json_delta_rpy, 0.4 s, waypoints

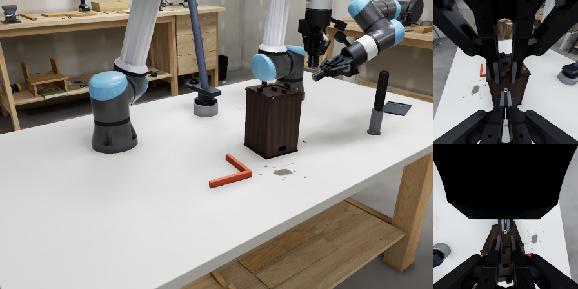R 443 93 282, 0 0 -100, 94 -34 0, 13. L 453 121 232, -31 -85 -43, -94 35 0, 2. Camera 1212 -871 544, -72 55 -42, 61 79 0

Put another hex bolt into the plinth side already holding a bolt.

{"right": {"position": {"x": -0.7, "y": -3.1, "z": -22.0}}, "left": {"position": {"x": 0.4, "y": 0.3, "z": 0.2}, "rotation": {"roll": 0.0, "pitch": -0.1, "yaw": 0.1}, "grip": 0.00}}
